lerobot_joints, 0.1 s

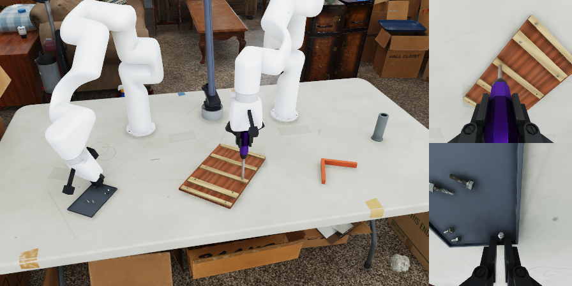R joints -10 21 -17 125 12 57 3, 421 -489 32, -28 22 -93, -61 -79 0, 10. L joints 28 14 9 107 -3 59 39, 494 18 188, 2 0 -100, 0 -100 0, 27. Camera 1471 -266 861, -81 15 -56, 18 98 0
{"right_j1.pos": -9.7, "right_j2.pos": 21.0, "right_j3.pos": -16.6, "right_j4.pos": 124.6, "right_j5.pos": 12.1, "right_j6.pos": 56.6, "right_j7.pos": 2.8, "right_grip.pos": 11, "left_j1.pos": 27.5, "left_j2.pos": 13.9, "left_j3.pos": 9.2, "left_j4.pos": 106.6, "left_j5.pos": -3.5, "left_j6.pos": 58.8, "left_j7.pos": 38.5, "left_grip.pos": 31}

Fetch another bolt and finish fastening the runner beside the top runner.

{"right_j1.pos": -9.8, "right_j2.pos": 21.3, "right_j3.pos": -16.5, "right_j4.pos": 124.7, "right_j5.pos": 12.2, "right_j6.pos": 56.2, "right_j7.pos": 2.7, "right_grip.pos": 11, "left_j1.pos": 27.5, "left_j2.pos": 14.0, "left_j3.pos": 9.2, "left_j4.pos": 107.6, "left_j5.pos": -3.4, "left_j6.pos": 57.6, "left_j7.pos": 38.4, "left_grip.pos": 2}
